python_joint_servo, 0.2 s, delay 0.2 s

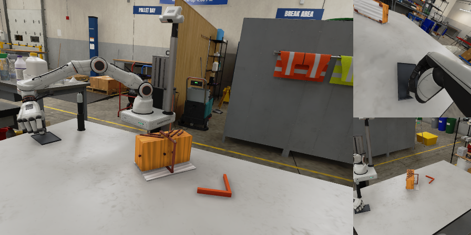R joints 25 58 59 -108 -93 112, 709 -123 15, -17 19 -97, 51 85 8, 0, tips 24 55 154, 26 76 157, 9 62 101, -14 58 90, -31 56 81. Torso joints 415. Base. Camera 1173 1024 503, -81 -51 -30, -56 82 10
arm.servo_j([0.435, 1.008, 1.027, -1.887, -1.617, 1.962])
arm.gripper.move(0.000)
arm.move_thumb(0.024, 0.055, 0.154)
arm.move_index(0.026, 0.076, 0.157)
arm.move_middle(0.009, 0.062, 0.101)
arm.move_ring(-0.014, 0.058, 0.090)
arm.move_little(-0.031, 0.056, 0.081)
torso.move(0.415)
base.move(0.000, 0.000, 0.000)

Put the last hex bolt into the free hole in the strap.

arm.servo_j([0.413, 0.992, 1.031, -1.873, -1.661, 1.963])
arm.move_thumb(0.025, 0.056, 0.154)
arm.move_index(0.027, 0.075, 0.156)
arm.move_middle(0.009, 0.061, 0.101)
arm.move_little(-0.030, 0.056, 0.081)
